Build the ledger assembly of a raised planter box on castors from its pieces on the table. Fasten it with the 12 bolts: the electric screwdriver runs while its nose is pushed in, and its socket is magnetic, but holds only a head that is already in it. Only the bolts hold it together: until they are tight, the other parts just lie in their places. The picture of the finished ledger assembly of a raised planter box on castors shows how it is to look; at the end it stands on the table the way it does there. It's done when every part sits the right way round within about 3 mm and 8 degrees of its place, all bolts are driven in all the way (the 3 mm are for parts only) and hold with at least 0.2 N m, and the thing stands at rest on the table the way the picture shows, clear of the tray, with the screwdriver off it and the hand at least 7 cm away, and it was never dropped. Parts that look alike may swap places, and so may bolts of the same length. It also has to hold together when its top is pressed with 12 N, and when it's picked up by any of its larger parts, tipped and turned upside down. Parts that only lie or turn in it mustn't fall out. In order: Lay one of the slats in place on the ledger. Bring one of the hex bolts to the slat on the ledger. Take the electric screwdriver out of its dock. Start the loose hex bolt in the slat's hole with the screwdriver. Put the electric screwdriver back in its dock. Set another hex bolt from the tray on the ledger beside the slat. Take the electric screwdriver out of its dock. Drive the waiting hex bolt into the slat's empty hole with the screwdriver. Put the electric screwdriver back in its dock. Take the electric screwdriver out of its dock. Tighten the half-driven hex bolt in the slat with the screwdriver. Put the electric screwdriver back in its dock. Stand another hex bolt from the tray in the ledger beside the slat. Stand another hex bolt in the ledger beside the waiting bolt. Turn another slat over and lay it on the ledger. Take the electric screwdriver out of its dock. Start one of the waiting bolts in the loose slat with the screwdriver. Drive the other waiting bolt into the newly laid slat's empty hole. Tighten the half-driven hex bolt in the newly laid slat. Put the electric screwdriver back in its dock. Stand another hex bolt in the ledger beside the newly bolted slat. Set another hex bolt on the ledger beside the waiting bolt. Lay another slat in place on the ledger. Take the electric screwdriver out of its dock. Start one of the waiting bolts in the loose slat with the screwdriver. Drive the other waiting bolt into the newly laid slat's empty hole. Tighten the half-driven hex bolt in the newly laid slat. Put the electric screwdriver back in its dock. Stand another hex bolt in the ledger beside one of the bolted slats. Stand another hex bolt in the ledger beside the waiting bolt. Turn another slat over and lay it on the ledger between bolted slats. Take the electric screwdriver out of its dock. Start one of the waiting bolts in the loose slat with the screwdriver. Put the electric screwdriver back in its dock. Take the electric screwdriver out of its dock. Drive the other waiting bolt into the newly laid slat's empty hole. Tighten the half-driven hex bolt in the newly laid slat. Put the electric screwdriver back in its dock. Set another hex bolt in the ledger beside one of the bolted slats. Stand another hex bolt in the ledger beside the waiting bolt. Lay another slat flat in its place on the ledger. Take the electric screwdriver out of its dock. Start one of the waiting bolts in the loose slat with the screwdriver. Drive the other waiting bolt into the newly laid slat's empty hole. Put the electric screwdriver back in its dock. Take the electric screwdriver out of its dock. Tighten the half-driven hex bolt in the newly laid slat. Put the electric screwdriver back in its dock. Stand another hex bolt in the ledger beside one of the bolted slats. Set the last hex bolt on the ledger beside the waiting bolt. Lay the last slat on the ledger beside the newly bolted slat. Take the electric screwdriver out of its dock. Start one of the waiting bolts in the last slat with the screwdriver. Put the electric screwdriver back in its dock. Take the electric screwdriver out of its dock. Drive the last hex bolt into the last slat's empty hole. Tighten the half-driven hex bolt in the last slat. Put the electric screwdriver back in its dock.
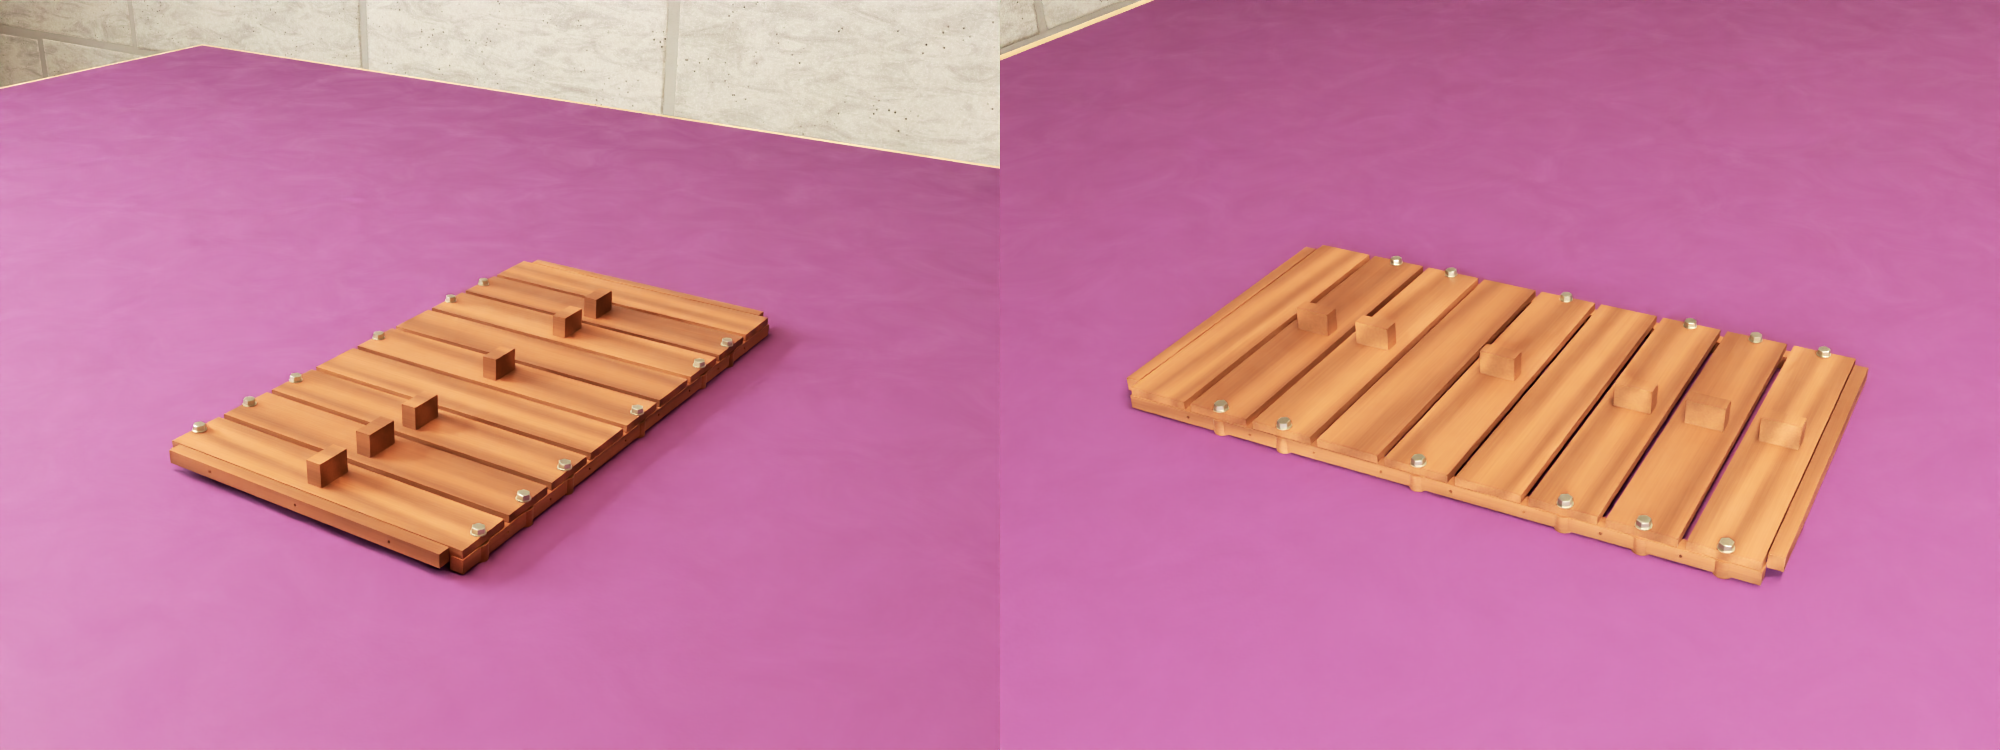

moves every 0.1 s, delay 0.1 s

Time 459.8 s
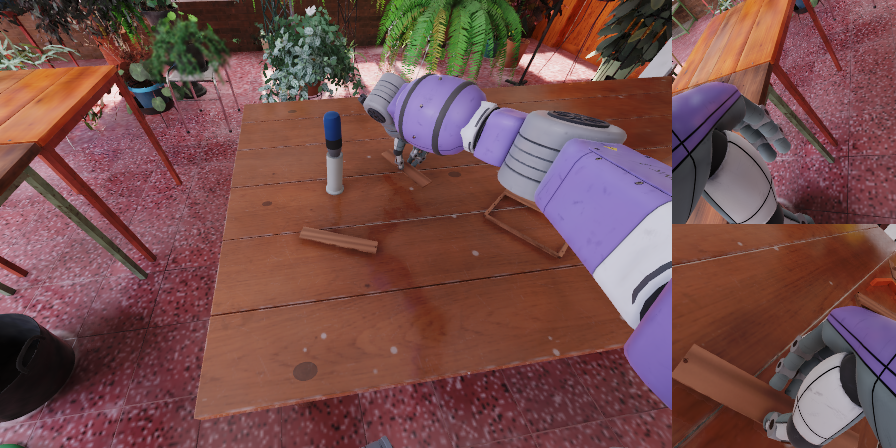C550 R548602395500600501589500546018t515532623i523565625m506565625r489544555e568544321 L356554329502600500564499423059t515490624i521416626m504418625r487417622e396539249 E477550

Lt500518498i495483497m501533460r502539460
R500499500 Lt500514498m502519463r501525452
Li498494499r501509471
Rt503513497m499494498
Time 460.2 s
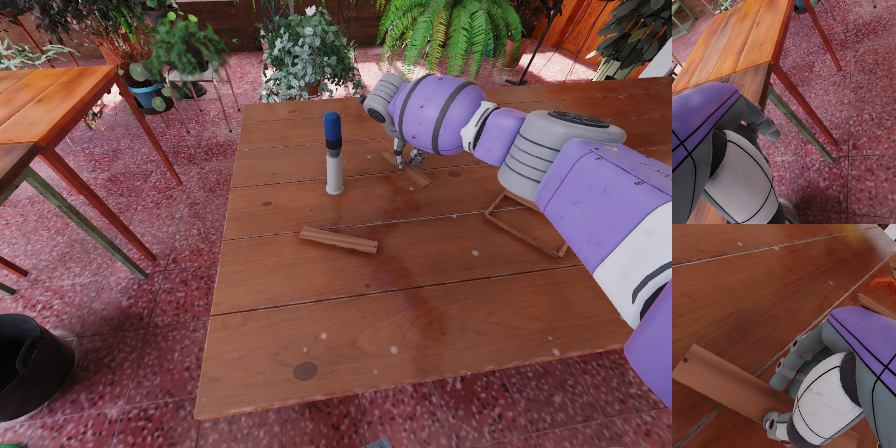C550 R548602395500600501589500546018t515532623i523565625m507566625r489544555e568544321 L356554329502600500564499423069t515510623i516396624m506456583r489459581e396539249 E477550

Lm500500497r500500495
hold
Rt502513496
Rt501511496m500496499
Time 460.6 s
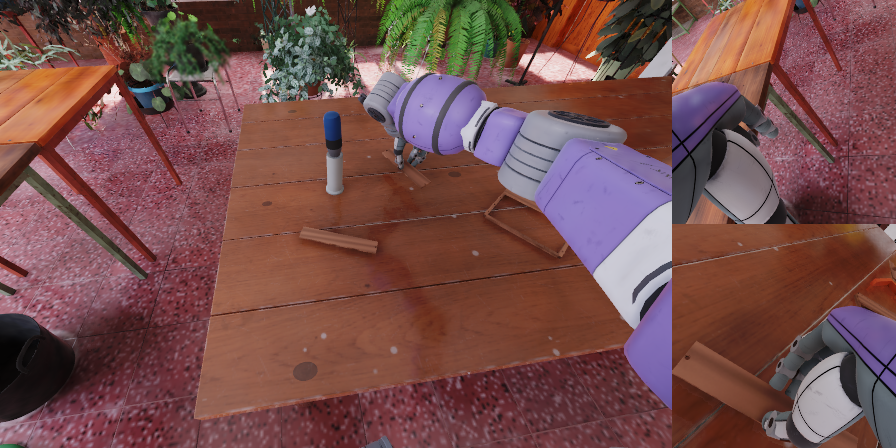C550 R548602395500600501589500546018t516532624i523565625m506565625r489544555e569544321 L356554329502600500564499423072t515513623i515394624m506457574r490460567e396539249 E477550

Rt501510497i500496499
hold
hold
hold
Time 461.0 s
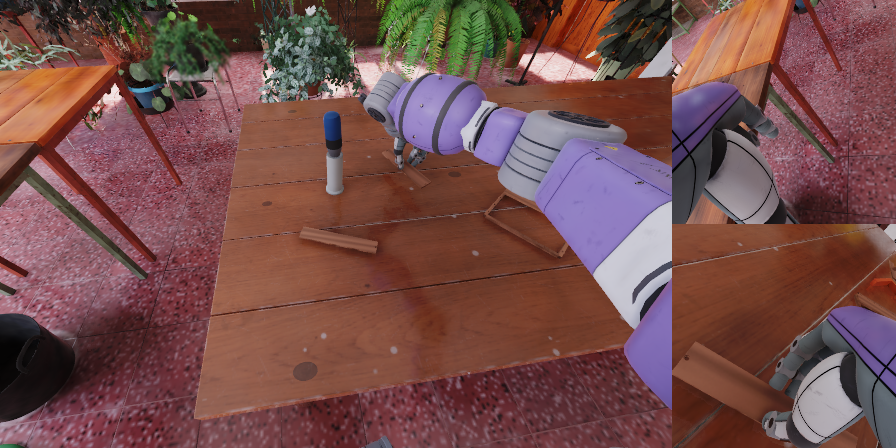C550 R548602395500600501589500546018t516532624i524565625m506565625r489544555e569544321 L356554329502600500564499423072t515513623i515394624m506457574r490460566e396539249 E477550

Rt501512496i499495499
hold
hold
Rt502511497m500495499
Rt502510497
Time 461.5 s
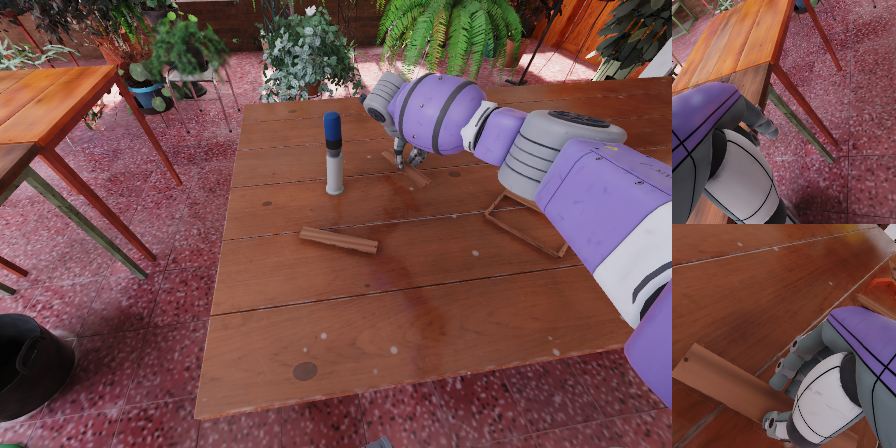C550 R548602395500600501589500546018t516532624i523565625m506565625r489544555e569544321 L356554329502600500564499423072t515513623i515394624m506457574r490460566e396539249 E477550

hold
Rt501510497i500496499
Rt501509497m500496498
Ri500497500m500497499
